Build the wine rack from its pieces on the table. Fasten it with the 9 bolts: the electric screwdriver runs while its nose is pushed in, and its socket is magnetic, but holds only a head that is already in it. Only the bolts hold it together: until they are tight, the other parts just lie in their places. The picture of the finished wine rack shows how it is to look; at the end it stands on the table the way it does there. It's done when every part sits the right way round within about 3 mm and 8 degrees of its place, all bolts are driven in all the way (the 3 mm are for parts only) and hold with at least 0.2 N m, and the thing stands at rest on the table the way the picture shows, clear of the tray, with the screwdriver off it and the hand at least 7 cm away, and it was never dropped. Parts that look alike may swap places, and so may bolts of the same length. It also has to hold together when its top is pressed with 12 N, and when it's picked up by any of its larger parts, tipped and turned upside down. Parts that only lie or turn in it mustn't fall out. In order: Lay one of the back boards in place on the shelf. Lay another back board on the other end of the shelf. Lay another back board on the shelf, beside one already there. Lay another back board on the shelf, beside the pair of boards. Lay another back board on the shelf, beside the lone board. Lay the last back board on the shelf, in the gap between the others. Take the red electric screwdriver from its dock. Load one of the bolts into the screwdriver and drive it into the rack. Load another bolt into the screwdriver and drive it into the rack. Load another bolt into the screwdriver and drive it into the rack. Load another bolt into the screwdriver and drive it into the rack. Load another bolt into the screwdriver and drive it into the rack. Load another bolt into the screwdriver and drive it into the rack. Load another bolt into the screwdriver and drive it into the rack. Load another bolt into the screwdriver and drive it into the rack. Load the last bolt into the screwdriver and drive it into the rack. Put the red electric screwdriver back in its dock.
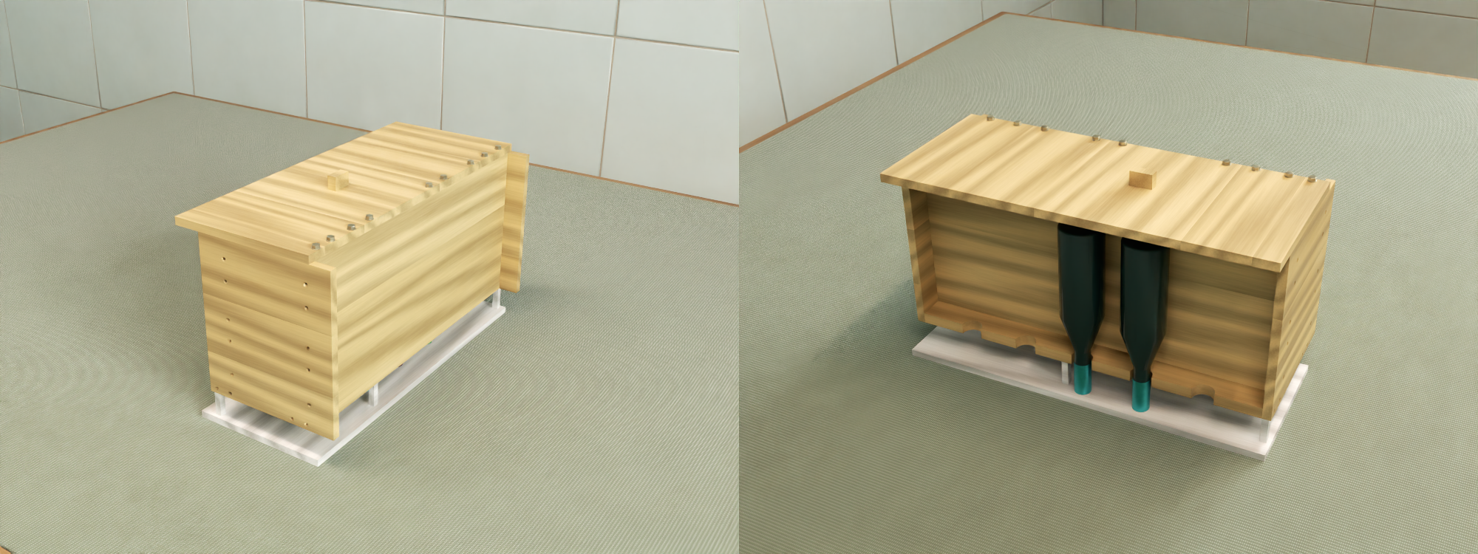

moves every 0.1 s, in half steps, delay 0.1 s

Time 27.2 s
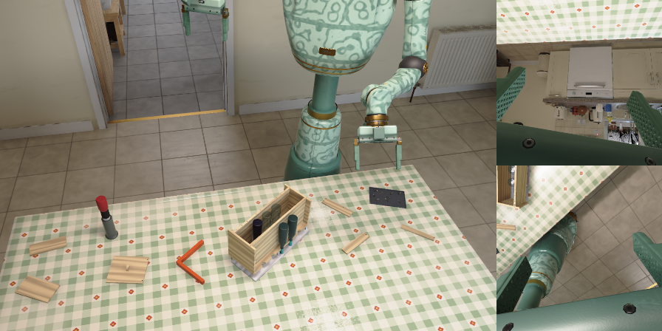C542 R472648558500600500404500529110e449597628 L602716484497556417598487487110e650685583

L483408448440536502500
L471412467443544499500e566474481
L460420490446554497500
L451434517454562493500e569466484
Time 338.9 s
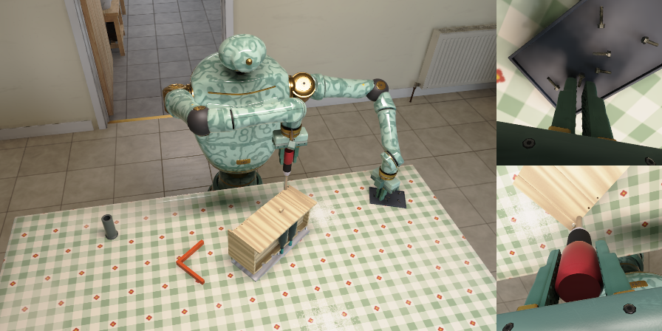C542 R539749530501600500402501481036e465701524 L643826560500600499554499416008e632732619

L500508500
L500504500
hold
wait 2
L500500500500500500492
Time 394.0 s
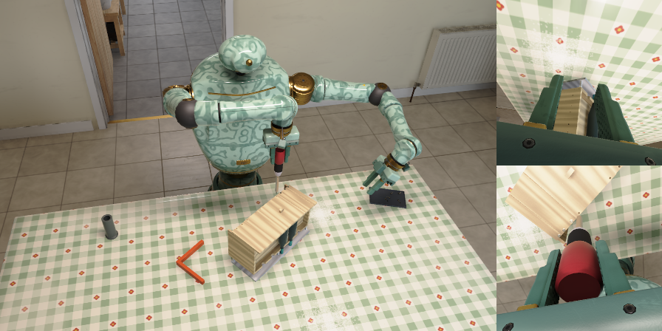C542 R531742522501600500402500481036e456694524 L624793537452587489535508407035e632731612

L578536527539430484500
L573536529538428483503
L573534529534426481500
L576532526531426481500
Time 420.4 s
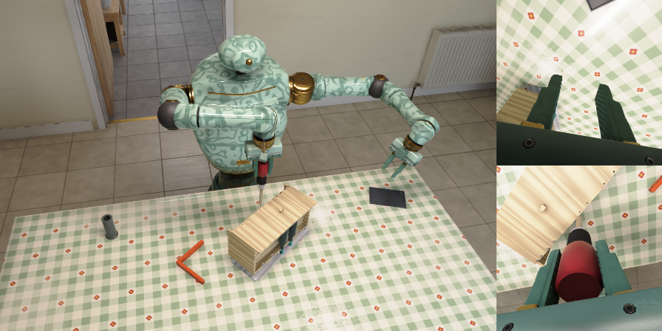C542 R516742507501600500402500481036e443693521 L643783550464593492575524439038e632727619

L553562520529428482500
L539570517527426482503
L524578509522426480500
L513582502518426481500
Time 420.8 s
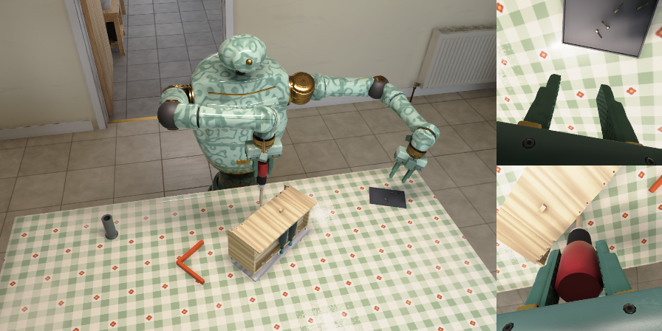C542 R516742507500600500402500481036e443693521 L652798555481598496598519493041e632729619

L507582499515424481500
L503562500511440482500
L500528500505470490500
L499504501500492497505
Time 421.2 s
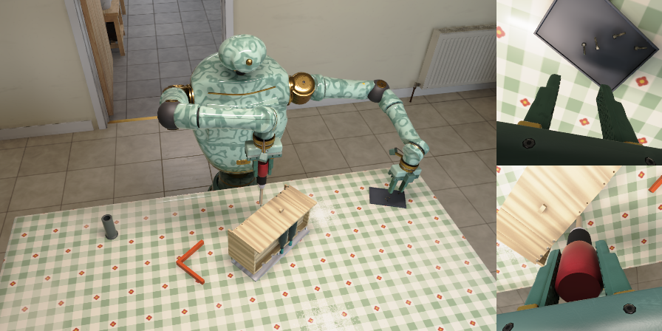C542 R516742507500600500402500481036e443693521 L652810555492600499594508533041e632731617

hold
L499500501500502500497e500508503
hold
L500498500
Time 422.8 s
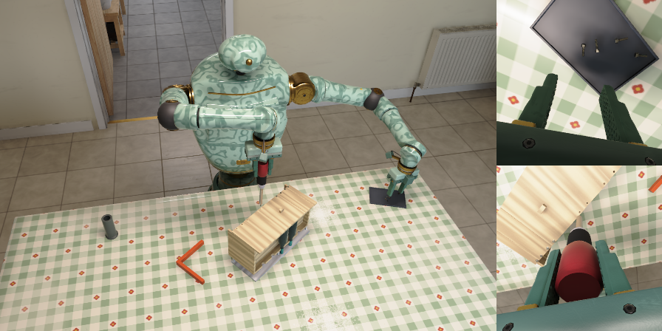C542 R516742507500600499402500481036e443694521 L652815555497600499588503547047e630747619

L501538504502476493500e483554502
L500516503
L499506501
L500500500500500500503
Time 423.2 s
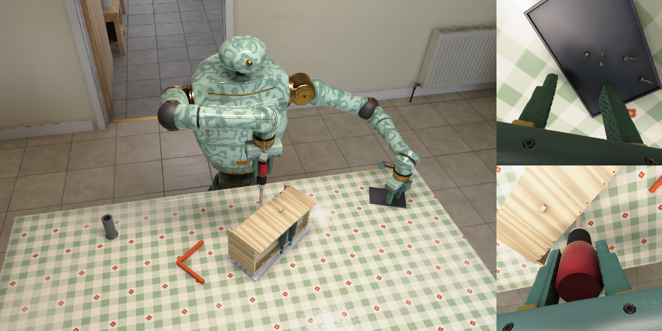C542 R516742507501600499402500481036e443694521 L652821555501600500579499561047e628754619

hold
L499498501500500500495
hold
hold
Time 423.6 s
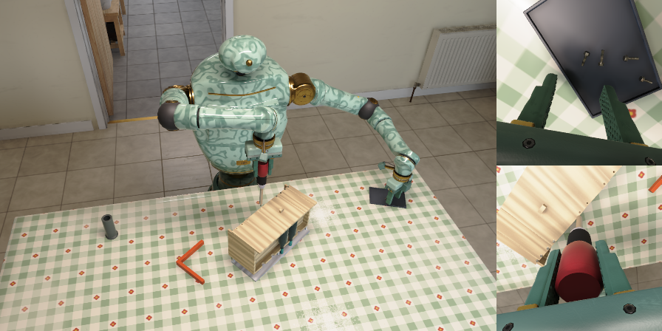C542 R516742507500600500402500481036e443694521 L652821555501600501579499561044e628754619

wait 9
R500502500
R500504497
R499506496
R499506496
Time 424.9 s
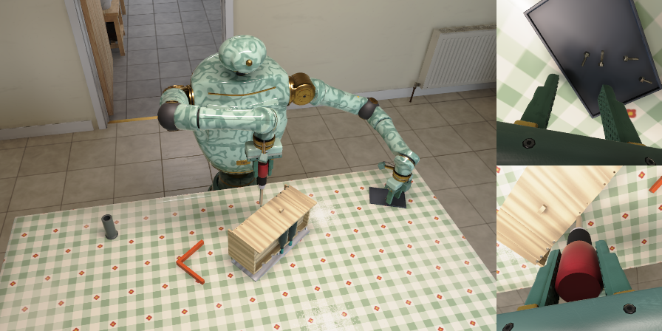C542 R516744507500600500402500481036e443695521 L652821555501600501579499561044e628754619

R497504497
R499502499
hold
R499500501
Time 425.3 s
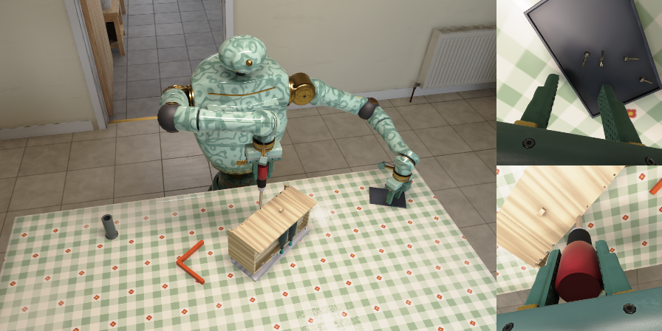C542 R516745506500600500402500481036e443695520 L652821555501600501579499561044e628754619

R499500501
R499500501
R500502500
R500504500
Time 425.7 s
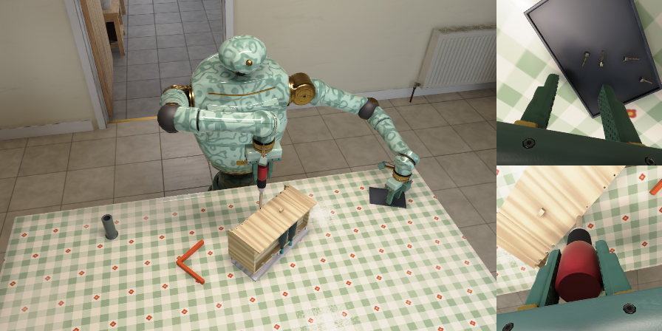C542 R516746506501600499402500481036e443696520 L652821555501600501579499561044e628754619

R500504500
R499504501
R499502501
R500500500
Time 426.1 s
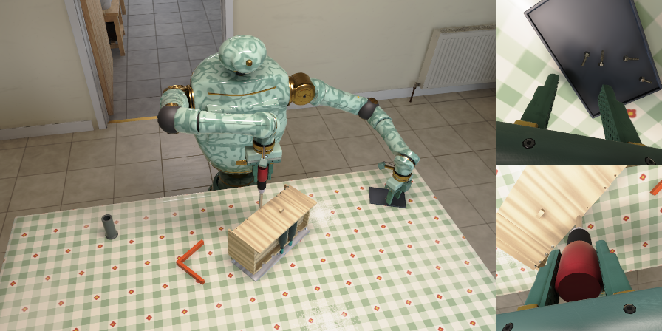C542 R516747506500600499402500481036e442696520 L652821555501600501579499561044e628754619

hold
R500502500
hold
hold
R499498501
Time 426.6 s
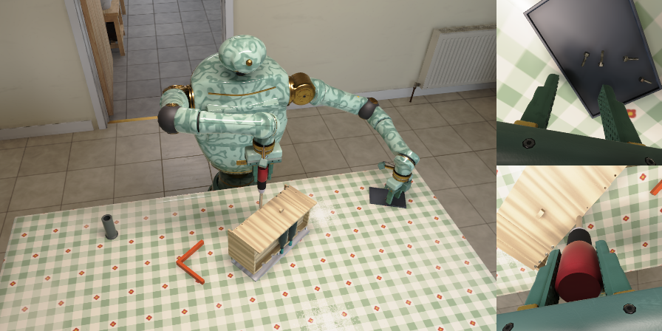C542 R516747506500600500402500481036e443696520 L652822555501600501579499561044e628754619

hold
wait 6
R500498500
R500500497
hold
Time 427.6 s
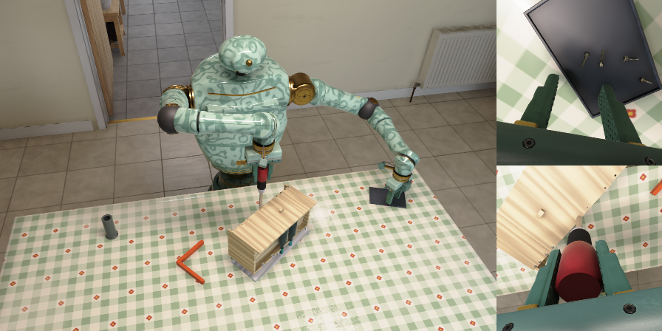C542 R516747506500600500402500481036e443696520 L652821555501600501579499561044e628754619

hold
R501500499
R500500500
R500498503
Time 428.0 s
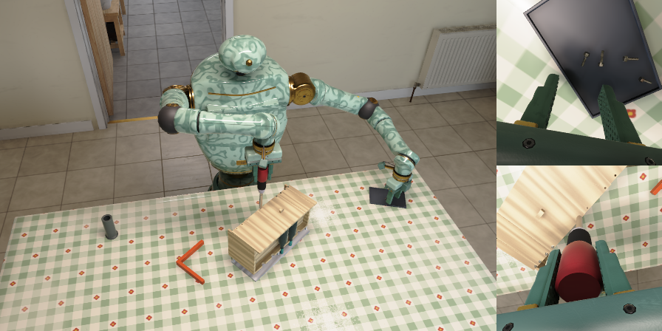C542 R516747505500600500402500481036e443696520 L652821555501600501579499561044e628754619

R498498504
hold
hold
hold
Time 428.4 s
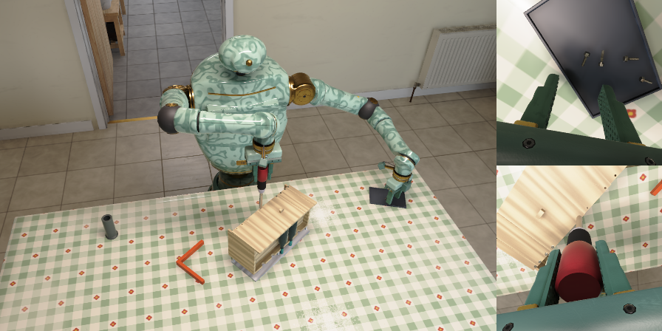C542 R516747506500600499402500481036e443696520 L652821555501600501579499561044e628754619

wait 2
R500500500
R503500500
hold
R503498500
R503500500
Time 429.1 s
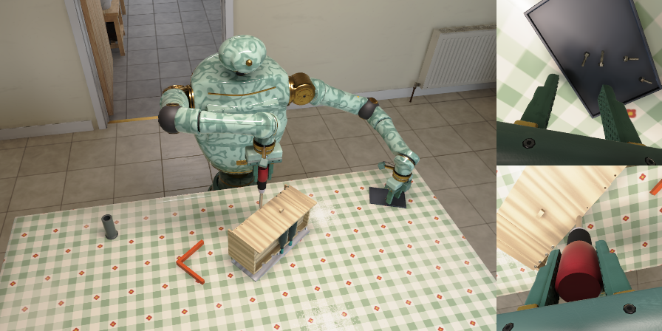C542 R516747506500600500402500481036e443696520 L652821555501600501579499561044e628754619

hold
R500498500
R497498500
R496498501
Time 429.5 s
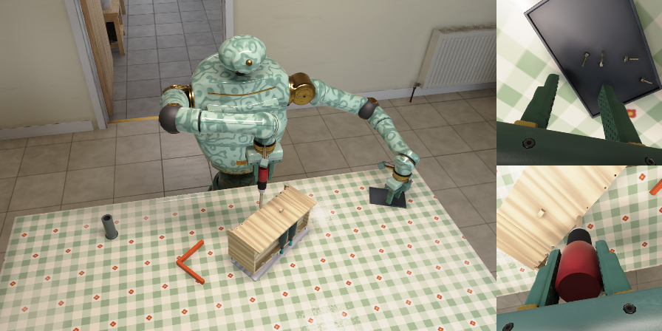C542 R516747506500600500402500481036e443696520 L652821555501600501579499561044e628754619

hold
hold
hold
Re500488506
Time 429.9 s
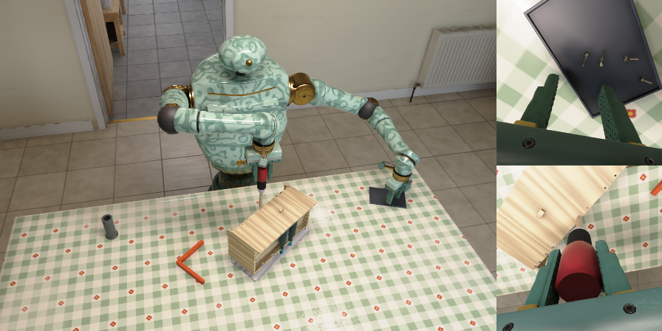C542 R516747506500600500402500481036e443696520 L652821555501600501579499561044e628754619

hold
R499500499
R497500497
hold
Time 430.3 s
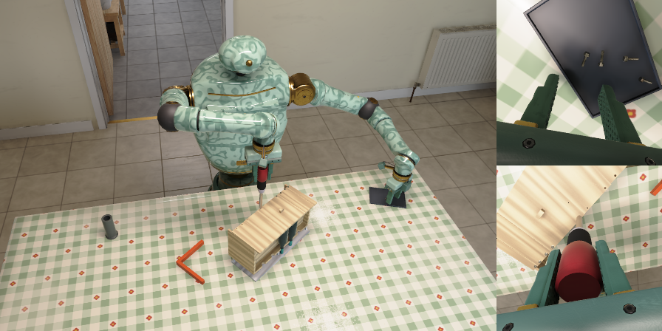C542 R516747506501600500402501481036e442695521 L652821555501600501579499561044e628754620

R496500498
hold
R499498499
R501500501
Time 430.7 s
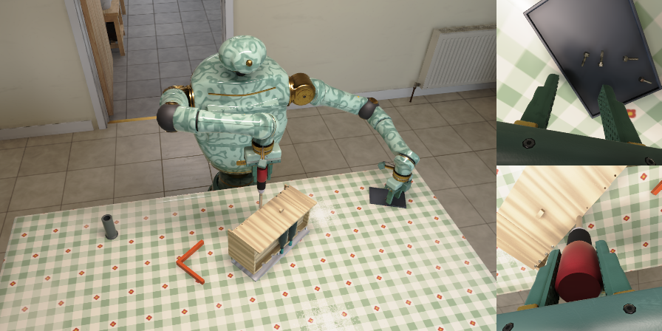C542 R515747505501600500402501481036e442695520 L652821555501600501579499561044e628754620

R503500503
hold
hold
hold
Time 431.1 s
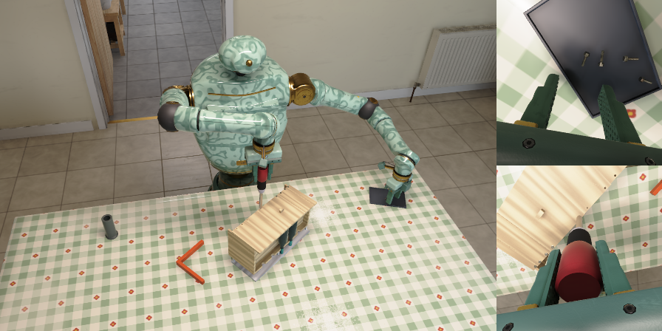C542 R516747506500600500402500481036e443695521 L652821555501600501579499561044e628754619

hold
hold
R499502501
R499504501
R499506501
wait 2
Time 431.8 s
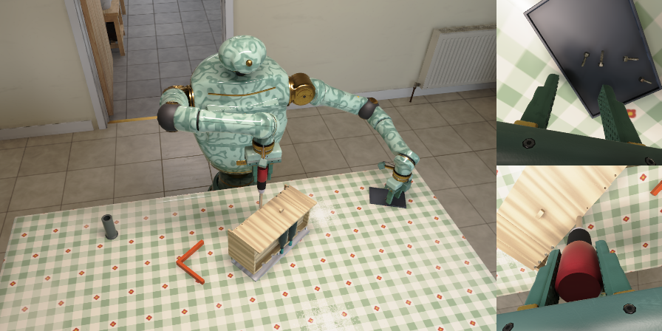C542 R516747506501600499402500481036e442695520 L652821555501600501579499561044e628754620

hold
hold
R500506500
hold
R500508500
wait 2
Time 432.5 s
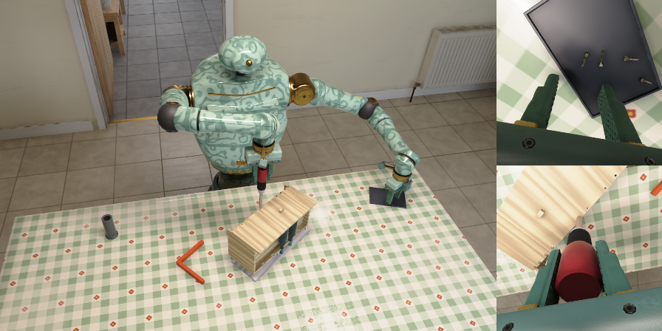C542 R516747506500600499402500481036e443695520 L652821555501600501579499561044e628754619

R500508500
hold
hold
hold
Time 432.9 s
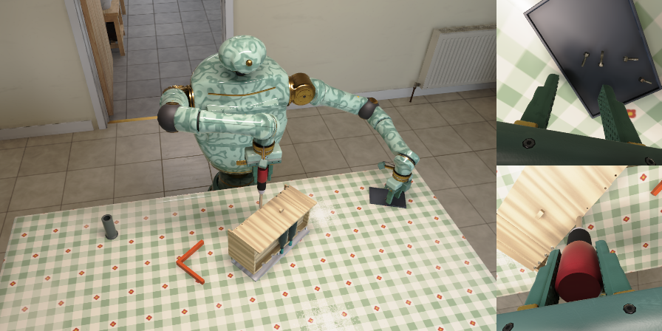C542 R516748506500600499402500481036e443695520 L652821555501600501579499561044e628754619

hold
R499508499
hold
hold
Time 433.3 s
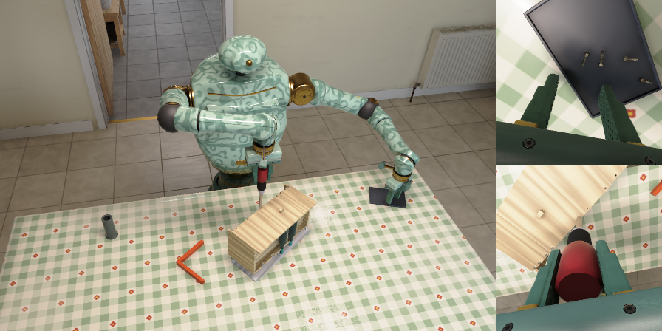C542 R516748506500600499402500481036e443695520 L652821555501600501579499561044e628754620

R500508500
hold
hold
hold
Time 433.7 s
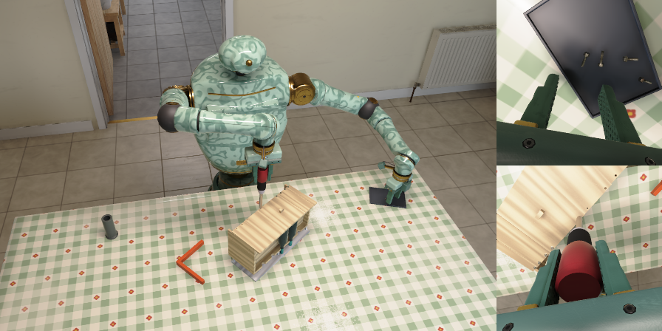C542 R516748506500600499402500481036e443695520 L652821555501600501579499561044e628754619

hold
hold
hold
hold
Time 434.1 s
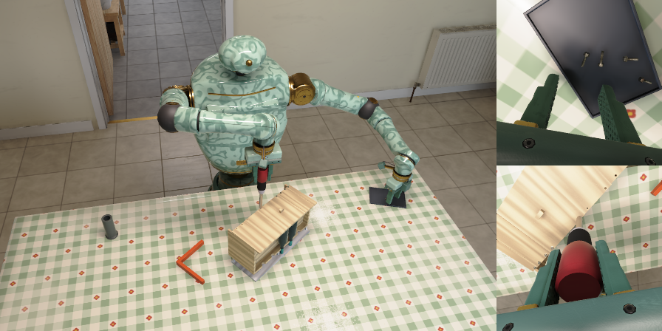C542 R516748506500600499402500481036e443695520 L652821555501600501579499561044e628754619

hold
hold
hold
hold
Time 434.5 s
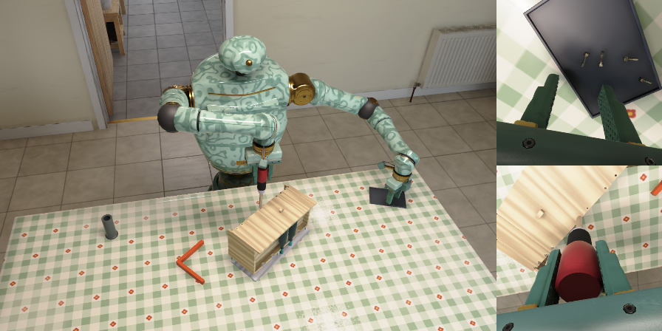C542 R516748506500600499402500481036e443695520 L652821555501600501579499561044e628754620

hold
hold
hold
hold
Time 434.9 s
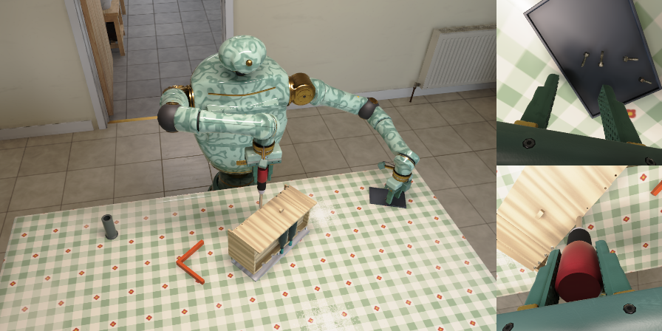C542 R516748506500600499402500481036e443695520 L652821555501600501579499561044e628754620

hold
hold
hold
hold
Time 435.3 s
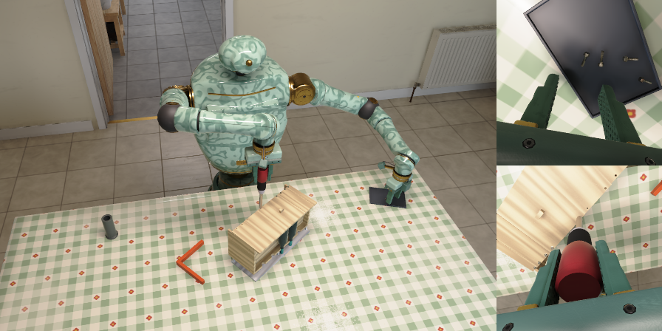C542 R516748506500600499402500481036e443695520 L652821555501600501579499561044e628754620

hold
hold
hold
hold
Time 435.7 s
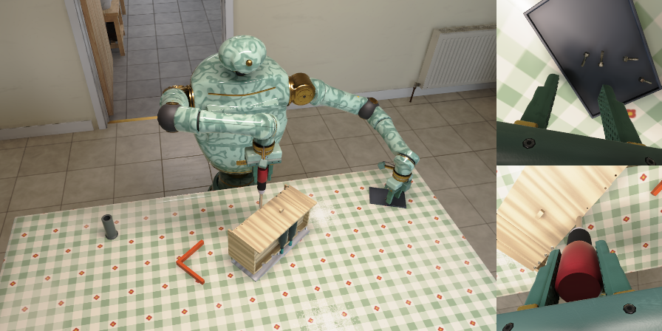C542 R516748506500600499402500481036e443695520 L652821555501600501579499561044e628754620

hold
hold
hold
hold
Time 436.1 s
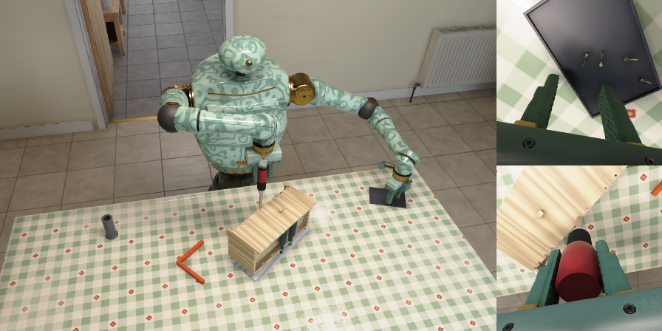C542 R516748506500600499402500481036e443695520 L652821555501600501579499561044e628754620

hold
hold
hold
hold
